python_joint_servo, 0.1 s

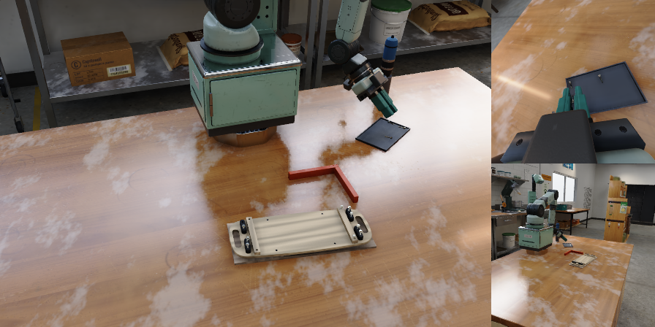R joints -93 62 3 124 55 -54 14, 108 410 808, 61 44 -66, 48 -87 -13, 10. Camera 1178 -361 1541, -77 24 -59, 30 95 0
arm.servo_j([-1.615, 1.078, 0.046, 2.166, 0.968, -0.948, 0.252])
arm.gripper.move(0.010)

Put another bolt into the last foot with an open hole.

arm.servo_j([-1.636, 1.114, 0.044, 2.136, 0.969, -0.970, 0.251])
